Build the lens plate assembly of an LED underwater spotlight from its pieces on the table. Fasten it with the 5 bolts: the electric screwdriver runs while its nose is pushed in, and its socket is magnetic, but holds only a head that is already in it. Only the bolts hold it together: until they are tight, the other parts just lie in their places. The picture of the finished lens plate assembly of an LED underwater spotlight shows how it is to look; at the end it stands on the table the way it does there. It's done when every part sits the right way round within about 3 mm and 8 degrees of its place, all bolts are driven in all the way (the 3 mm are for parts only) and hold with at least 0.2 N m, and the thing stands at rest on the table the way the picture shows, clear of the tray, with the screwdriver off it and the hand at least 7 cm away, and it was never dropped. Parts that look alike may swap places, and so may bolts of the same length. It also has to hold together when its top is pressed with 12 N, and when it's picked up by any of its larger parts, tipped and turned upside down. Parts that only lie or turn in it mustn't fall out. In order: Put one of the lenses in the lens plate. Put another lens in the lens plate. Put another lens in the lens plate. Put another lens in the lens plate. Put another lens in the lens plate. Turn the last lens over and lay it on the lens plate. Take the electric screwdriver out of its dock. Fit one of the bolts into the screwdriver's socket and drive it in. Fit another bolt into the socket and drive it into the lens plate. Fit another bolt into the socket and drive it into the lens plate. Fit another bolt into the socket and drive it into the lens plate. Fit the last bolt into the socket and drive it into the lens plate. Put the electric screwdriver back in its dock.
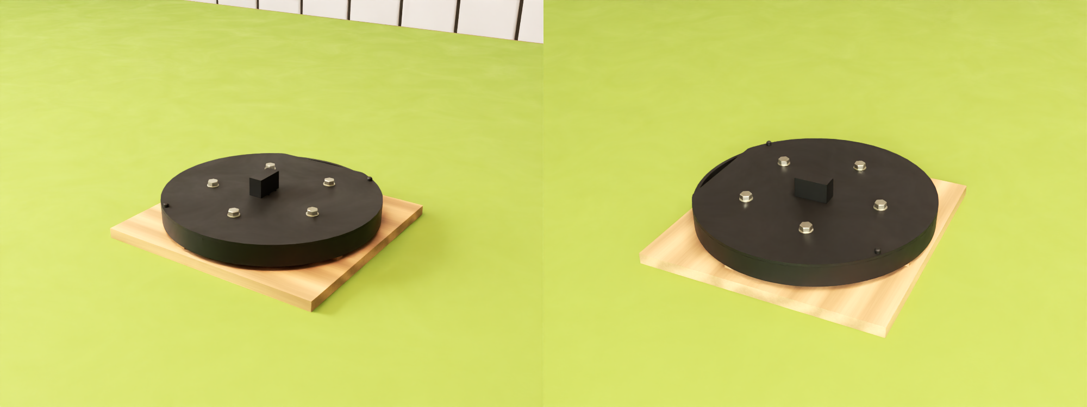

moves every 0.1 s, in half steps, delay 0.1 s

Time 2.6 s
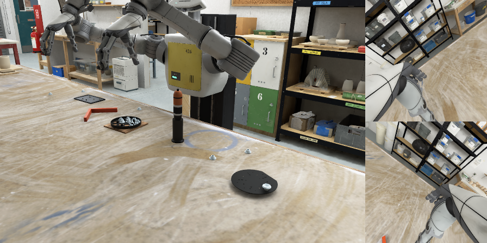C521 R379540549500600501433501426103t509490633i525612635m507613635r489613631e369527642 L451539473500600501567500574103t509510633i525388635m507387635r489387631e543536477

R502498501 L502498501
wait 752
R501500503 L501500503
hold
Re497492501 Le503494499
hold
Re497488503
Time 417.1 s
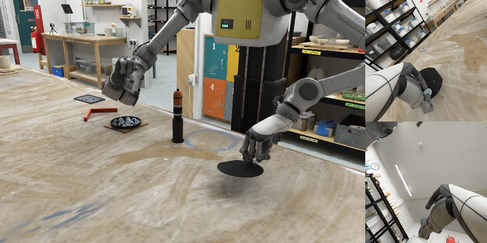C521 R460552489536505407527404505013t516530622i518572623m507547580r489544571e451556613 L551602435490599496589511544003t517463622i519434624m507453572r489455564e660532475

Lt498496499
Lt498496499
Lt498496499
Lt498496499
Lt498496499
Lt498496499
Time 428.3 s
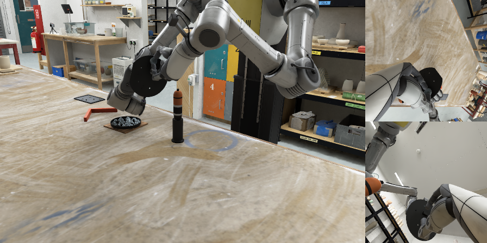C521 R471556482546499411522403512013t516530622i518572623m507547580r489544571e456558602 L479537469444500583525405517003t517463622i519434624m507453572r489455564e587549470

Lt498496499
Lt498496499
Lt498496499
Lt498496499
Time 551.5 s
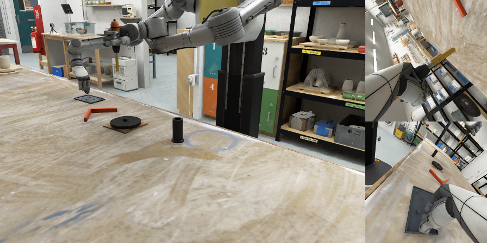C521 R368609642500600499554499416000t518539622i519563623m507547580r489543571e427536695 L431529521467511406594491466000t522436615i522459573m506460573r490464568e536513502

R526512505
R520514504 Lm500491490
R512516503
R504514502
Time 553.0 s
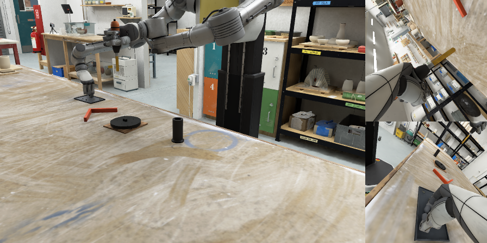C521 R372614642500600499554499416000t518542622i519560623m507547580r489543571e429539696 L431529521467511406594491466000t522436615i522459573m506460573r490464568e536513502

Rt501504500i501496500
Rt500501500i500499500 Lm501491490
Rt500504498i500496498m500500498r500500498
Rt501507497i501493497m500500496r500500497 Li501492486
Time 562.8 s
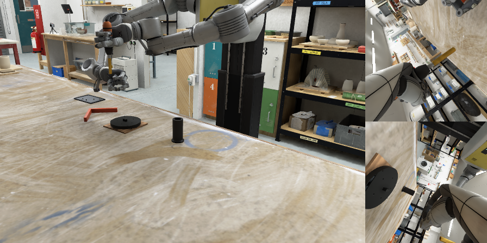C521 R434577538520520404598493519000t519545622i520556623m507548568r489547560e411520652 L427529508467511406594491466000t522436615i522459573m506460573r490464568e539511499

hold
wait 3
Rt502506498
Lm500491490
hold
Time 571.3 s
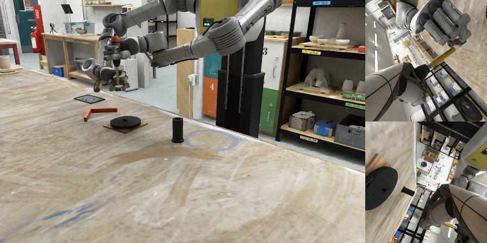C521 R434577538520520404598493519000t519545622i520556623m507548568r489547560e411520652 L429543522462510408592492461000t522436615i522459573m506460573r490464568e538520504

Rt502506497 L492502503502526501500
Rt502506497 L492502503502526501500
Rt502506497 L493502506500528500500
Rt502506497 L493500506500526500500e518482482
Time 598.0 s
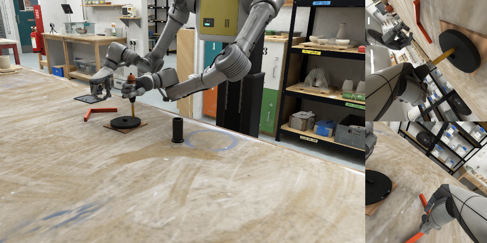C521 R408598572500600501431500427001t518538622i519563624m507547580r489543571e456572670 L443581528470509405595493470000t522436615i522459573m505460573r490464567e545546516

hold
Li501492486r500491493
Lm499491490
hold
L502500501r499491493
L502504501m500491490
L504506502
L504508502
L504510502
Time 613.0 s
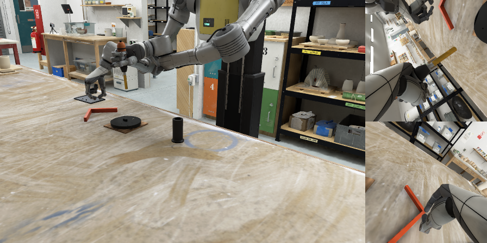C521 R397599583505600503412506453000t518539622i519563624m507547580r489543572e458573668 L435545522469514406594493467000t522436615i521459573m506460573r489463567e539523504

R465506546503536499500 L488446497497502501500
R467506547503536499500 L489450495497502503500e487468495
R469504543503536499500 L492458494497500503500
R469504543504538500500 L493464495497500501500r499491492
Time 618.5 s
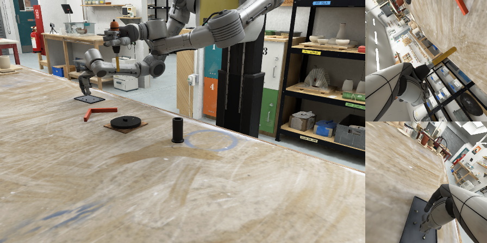C521 R367609633501600501434499575000t518539622i519563624m507547580r489543572e458573661 L431529521467509406594493466000t522436615i522459573m506460573r489463567e536515503

R480512490 Lr500491493
R482514492
R487514495
R497514497
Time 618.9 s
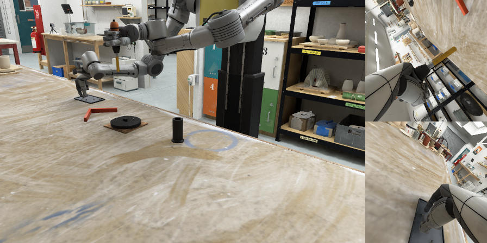C521 R363612631500600501433499574000t518539622i519563624m507547580r489543572e455572659 L431529521467509406594493466000t522436615i522459573m506460573r490463567e536515503

R503512499
R502510501
R502506501
hold
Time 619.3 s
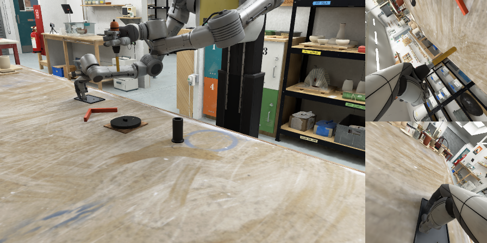C521 R362614631500600501433499574000t518539622i519562623m507547580r489543572e455572659 L431529521467509406594493466000t522436615i522459573m506460573r490463567e536515503

hold
Lr499491493
Li500492486
hold
Rt501503500i500497501
Rt501504500i500496501
Rt501504500
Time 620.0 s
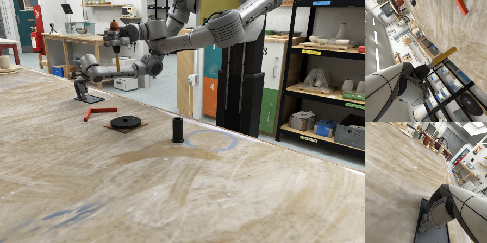C521 R362614631499600501433499574000t518541622i519559623m507547580r489543572e455572659 L431529521467509406594493466000t522436615i521459573m506460573r490463567e536515503

Rt500504500i500496500
Rt500501500i500499500
Rt500504498i500496498m500500498r500500498
R504498500t500507497i501494497m500500496r500500497
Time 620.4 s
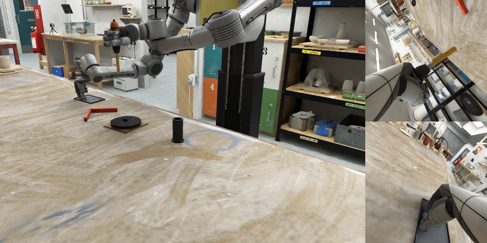C521 R362614631499600501433499574000t519544622i520557623m507547579r489543571e455572659 L431529521467509406594493466000t522436615i521459573m506460573r490463567e536515503

R504496500t500506498r500500497
Rt500506498i501495498m500500497r500500497
R504502502t500506498m500500497r500500497
Rt500506498m500500497r500500497
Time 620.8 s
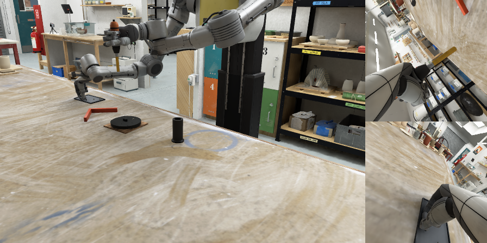C521 R362614631500600501433499574000t519544622i520556623m507547575r489543567e455572659 L431529521467509406594493466000t522436615i521459573m506460573r490463567e536515503

Rm500500497r500500497
Rm500500497r500501497 Li501492487
Rm500500497r500501497
Rm500500497r500501497
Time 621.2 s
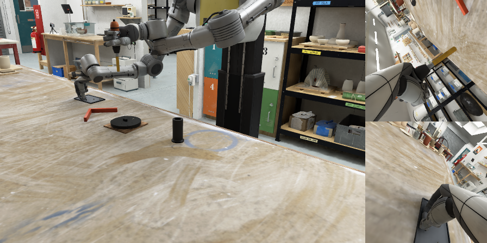C521 R362614631500600501433499574000t519544622i520556623m507547571r489544563e456572659 L431529521467509406594493466000t522436615i522459573m506460573r490463567e536515503

Rm500501497r500501498
hold
Rm500501499r500502499
Rm500501499
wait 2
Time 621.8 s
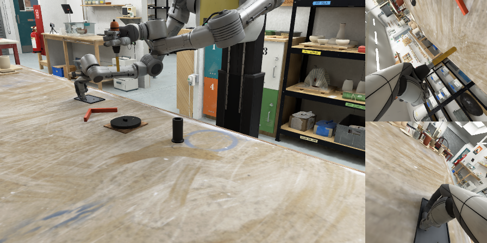C521 R362614631500600501433499574000t519544622i520556623m507549567r489547560e456572659 L431529521467509406594493466000t522436615i522459573m506460573r490464566e536515503

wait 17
Lr499492492
hold
hold
hold
R502494501 L500496494r499491493
R502486501 L499498487
R501468498500498500500 L497498477
R502452496 L495496470501500503500
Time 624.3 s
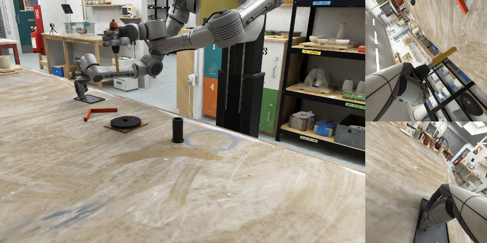C521 R362613631500600501433499574000t519545622i520556623m507549567r489547560e455572659 L430530519467509406594493466000t522436615i522459573m506460573r490464566e537515502

R493440486500492504500 L495494465
R479436472502482512500e475486503 L494496463
R466434457503474519500 L494496467499500502500
R458432450502470520500 L496494474e506490492
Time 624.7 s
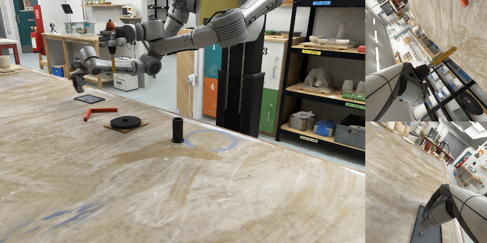C521 R359601627494600502427495568000t519545622i520556623m507549567r489547560e451570660 L428529512467508406594494467000t522436615i522459573m506460573r490464566e539514500

R458432450502470520500 L499496482
R459434453502470520500 L499496487502502501500
R464436452502468520500 L501496492
R468438452502468520500
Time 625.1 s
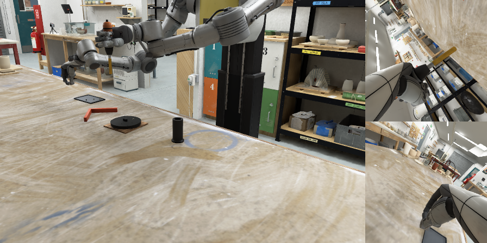C521 R349588616480598501415482550000t519545622i520556623m507549567r489547560e445566660 L427529508467507406594495466000t522436615i522459573m506460573r490464566e540513499

R473440450502468520500e476478510
R481444447504468521500
R486446444505468519500
R490448446505468519500
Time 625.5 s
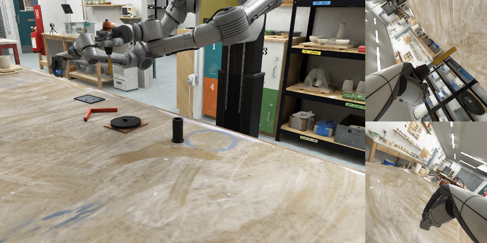C521 R343576605466594499410468529000t519545622i520556623m507549567r489547560e441562661 L427529508466507406594495466000t522436615i522459573m506460573r490464566e540513499

R489446448507466520500
R492450447507466520500
R494452448505468519500
R497456449505468519500
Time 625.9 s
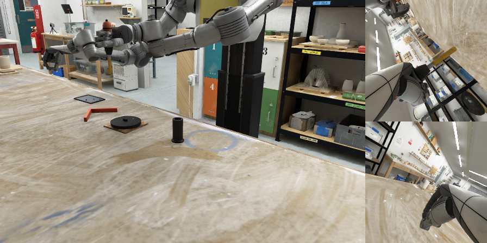C521 R340565593455589494411455505000t519545622i520556623m507549567r489547560e437559663 L427529508466507406594495466000t522436615i522459573m506460573r490464566e540513499

R502460449508468518500
R506462448509468519500e481480509
R509464447509468519500
R510464450509468521500 Li501492486
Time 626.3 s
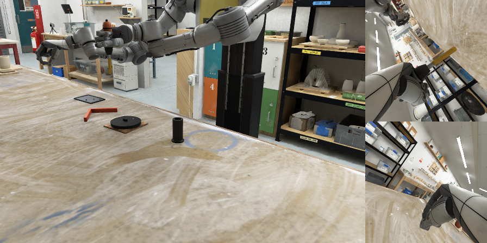C521 R340557582445583489419444483000t519545622i520556623m507549567r489547560e433555665 L427529508466507406594495466000t522436615i522459573m506460573r490464566e540513499

R512466451507468520500
R515468450509468519500 Lm499491490
R519470449509468519500
R525474452509468519500
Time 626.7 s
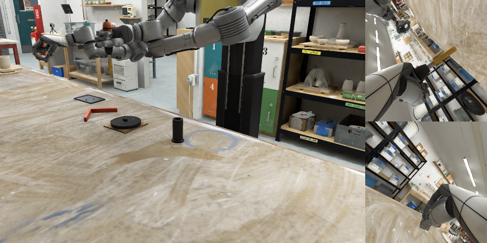C521 R341551571437576482434436462000t519545622i520556623m507549567r489547560e430552666 L427529508466507406594495466000t522436615i522459573m505460572r490464566e540513499

R527480455509468519500e486484507
R529482456509470521500
R531482457509470521500 Lm500491491
R534482456509468519500
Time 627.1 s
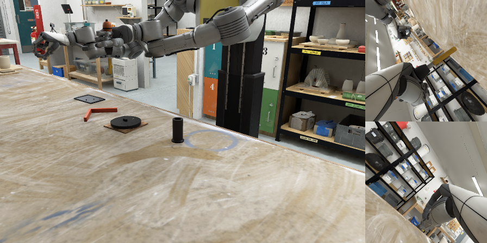C521 R346547561432568473454431444000t519545622i520556623m507549567r489547560e428549667 L427529508466507406594495466000t522436615i522459573m505460572r490464566e540513499

R533484457509468519500 Lr500491494
R534486460509468521500 Lm501491491
R537490463509470521500
R541494465509470521500 Lr499491493
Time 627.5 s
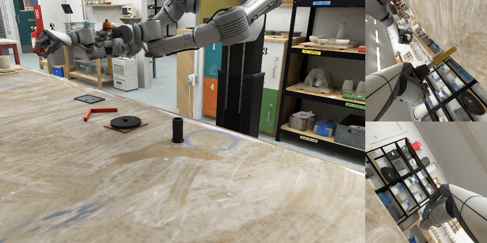C521 R353544552429560462478431432000t519545622i520556623m507549567r489547560e426547668 L427529508466507406594495466000t522436615i522459573m506460573r490463567e540513499

R543498466509468521500
R543502466509468521500
R544502467509470521500
R544502467507470520500
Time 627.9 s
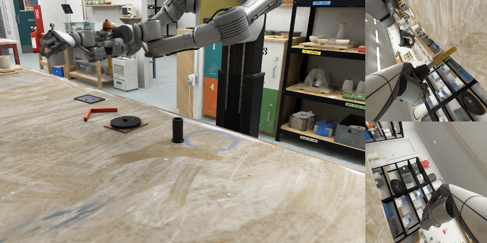C521 R361544544430552451504434425000t519545622i520556623m507549567r489547560e426546668 L427529508466507406594495466000t522436615i522459573m506460573r490463567e540513499

R545504469507468520500
R548508474507468520500
R552508479506470522500 Li500492487
R553512481506470522500
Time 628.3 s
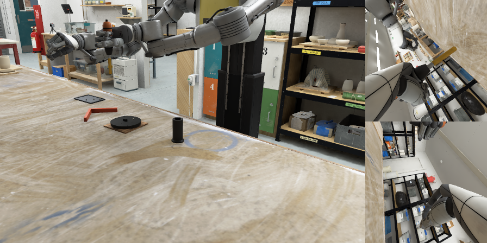C521 R370545538435545439530441425000t519545622i520556623m507549567r489547560e427547667 L427529508466507406594495466000t522436615i522459573m506460573r490463567e540513499

R552514480504468521500
R551516482504468521500 Lm500491490
R553518483504468521500
R553520483505470519500e506508481
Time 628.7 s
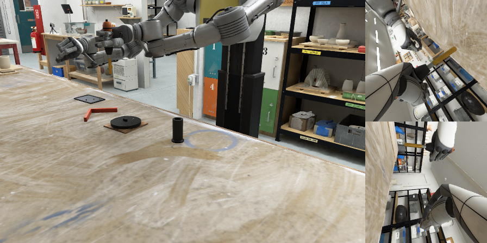C521 R381548534443537427554450433000t519545622i520556623m507549567r489547560e428549665 L427529508466507406594495466000t522436615i521459573m506460572r490463567e540513499

R556522486505468519500
R560526492502468520500
R560528497502468520500
R559528499503468519500 Lm499491491
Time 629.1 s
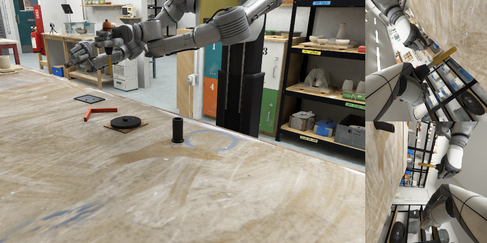C521 R393553531455531416575461446000t519545622i520556623m507549567r489547560e430551663 L427529508466507406594495466000t522436615i521459573m506460572r490463567e540513499

R559528499501466518500 Li501492487
R559530499501466518500
R561530499501466518500
R563530505499466517500
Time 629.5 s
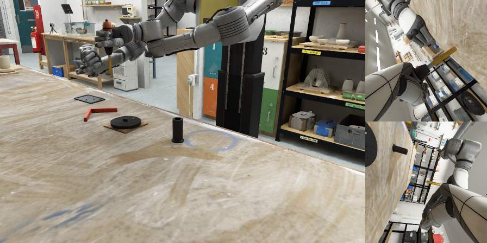C521 R405560530472527408590473465000t519545622i520556623m507549567r489547560e430551661 L427529508466507406594495466000t522436615i522459573m505460573r490463567e540513499

R563534509498466514500 Lm500491491r499492492
R561536515499466513500
R556534517497468512500
R551532517498470510500 Lm501491491
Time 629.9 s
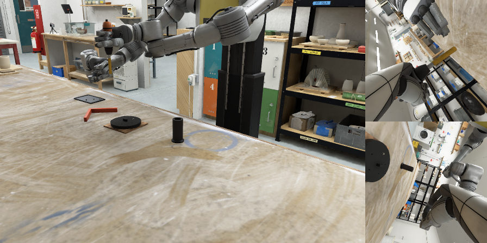C521 R418567532492523403598483488000t519545622i520556623m507549567r489547560e431552660 L427529508466507406594495466000t522436615i522459573m505460573r490464566e540513499

R550530516499474508500
R546526515499476508500t501506497 Lr499491493
R540522513497478507500
R533516509498482506500
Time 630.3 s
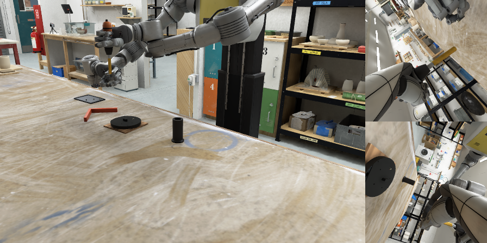C521 R428573536509521403599489506000t519545622i520556623m507549567r489547560e431553658 L427529508466507406594495466000t522436615i522459573m506460573r490464566e540513499

R527514507500486504500
R524512506500488504500
R520508504500490504500
R514504504498492504500
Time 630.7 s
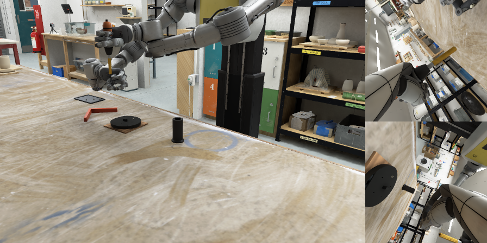C521 R434577537518521404598492516000t519545622i520556623m507549567r489547560e431553657 L427529508466507406594495466000t522436615i522459573m506460573r490463566e540513499

hold
R506500500500498500500
R504498500 Lm500491490
hold
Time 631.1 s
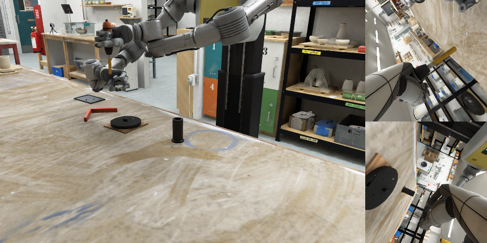C521 R435577537520520404598493519000t519545622i520556623m507549567r489547560e431553656 L427529508466507406594495466000t522436615i522459573m506460573r490463566e540513499

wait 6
Lm499491491
hold
hold
Lm500491491
hold
hold
hold
hold
hold
Lr500491493
hold
Lm501491491
hold
hold
hold
hold
L505500504m500491491
L505504509r499491493
L508510518
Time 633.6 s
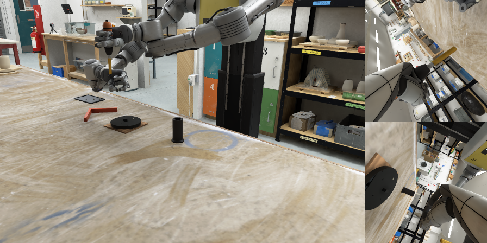C521 R435577537520520404598493519000t519545622i520556623m507549567r489547560e431553656 L427529508466507406594495466000t522436615i522459573m506460573r490463566e540513500

L510518528
L511522535
L513522536
L514522534
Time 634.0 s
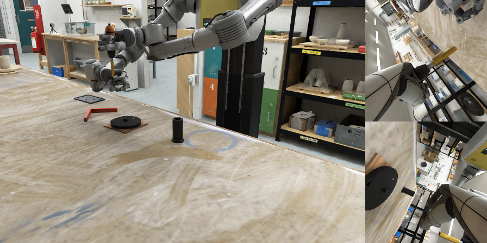C521 R435577537520520404598493519000t519545622i520556623m507549567r489547560e431553656 L428533514466507406594495466000t522436615i522459573m506460573r490463567e539518502

L514524534e489518515
L512522529
L508520518
L504516510
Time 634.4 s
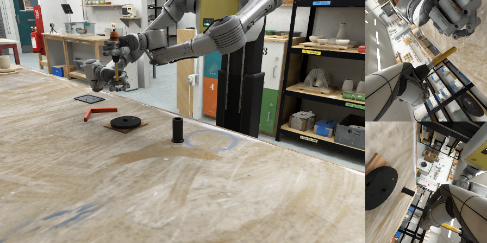C521 R435577537520520404598493519000t519545622i520556623m507549567r489547560e431553656 L430539520466507406594495466000t522436615i522459573m506460573r490463567e537521504

L505514504m499491491r498491493
L506508500
L504502500
hold
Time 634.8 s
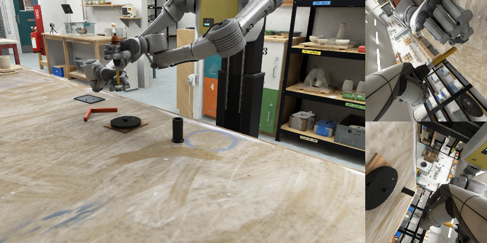C521 R435577537520520404598493519000t519545622i520556623m507549567r489547560e431553656 L431542521466507406594495466000t522436615i522459573m505460573r489463567e538523505

Lm500491491
Lr500491493
hold
hold
hold
Lm501491491
hold
hold
hold
hold
hold
hold
Lm500491491
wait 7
Lm499491491
hold
hold
hold
hold
hold
hold
Lm501491490
hold
hold
hold
hold
hold
Lm500491491
Rt502506497
Lr499492493
Rt502506497
Rt502506497
Rt502506497
Rt502506497
Rt502506497
Rt502506497
Rt502506497
Rt502506497
Rt502506497
Rt502506497
Rt502506497
Rt502506497
Rt502506497 Lm499491491
Rt502506497
Rt502506497
Rt502506497
Rt502506497 Lm500491491
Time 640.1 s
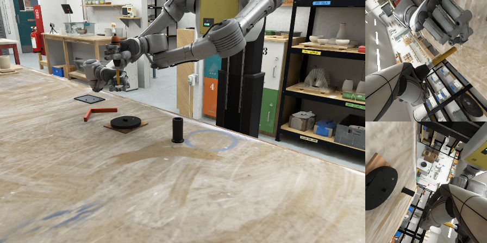C521 R435577537520520404598493519000t519545622i520556623m507549567r489547560e431553656 L431542521466507406594495466000t522436615i522459573m505460572r490463566e538523505

Rt502506497
Rt502506497
Rt502506497
Rt502506497 L504498500500498500500
Rt502506497 L504498500500496500500
Rt502506497 L506500500502492501500m501491491
Rt502506497 L508500501502488501500
Rt502506497 L508500501502484501500
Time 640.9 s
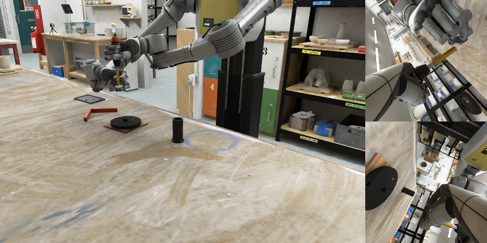C521 R435577537520520404598493519000t519545622i520556623m507549567r489547560e431553656 L431542521470507405595495470000t522436615i522459573m506460572r490463566e536524507

Rt502506497 L508502501501482498500
Rt502506497 L509502499501482498500
Rt502506497 L510502502502482501500
Rt502506497 L508500501502486501500m500491491
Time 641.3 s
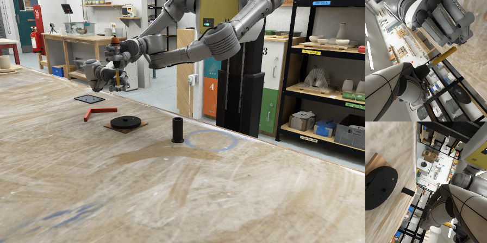C521 R435577537520520404598493519000t519545622i520556623m507549567r489547560e431553656 L433543521482507402598495482000t522436615i522459573m506460572r490463566e533527511

Rt502506497 L508500501500490500500
Rt502506497
Rt502506497
Rt502506497
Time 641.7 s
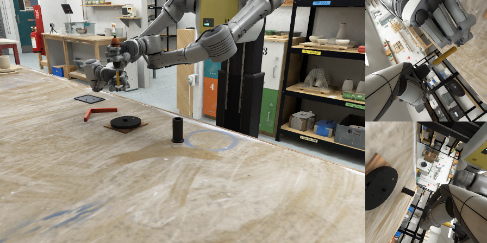C521 R435577537520520404598493519000t519545622i520556623m507549567r489547560e431553656 L434544520488507401599495488000t522436615i522459573m506460572r490463566e532528513

Rt502506497
Rt502506497
Rt502506497
Rt502506497
Rt502506497
Rt502506497 Lm499491491
Rt502506497
Rt502506497
Rt502506497 Lm500491491
Rt502506497
Rt502506497
Rt502506497 L503500503
Rt502506497 L503502503502500501500e496496500
Rt502506497 L504502502
Rt502506497 L504502502
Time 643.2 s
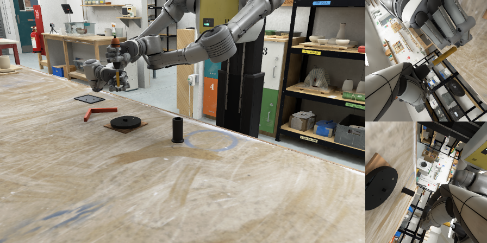C521 R435577537520520404598493519000t519545622i520556623m507549567r489547560e431553656 L434544521488507401599495488000t522436615i522459573m506460572r490463566e531528513

Rt502506497 L504502502
Rt502506497 L504502502
Rt502506497
Rt502506497 L503500499
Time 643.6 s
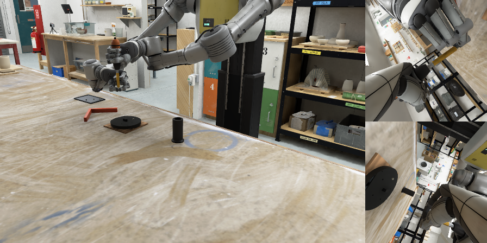C521 R435577537520520404598493519000t519545622i520556623m507549567r489547560e431553656 L434545521488507401599495488000t522436615i522459573m506460572r490463566e531528513

Rt502506497 Lm501491491
Rt502506497 L504500500
Rt502506497 L506498502502496501500
Rt502506497 L506498502
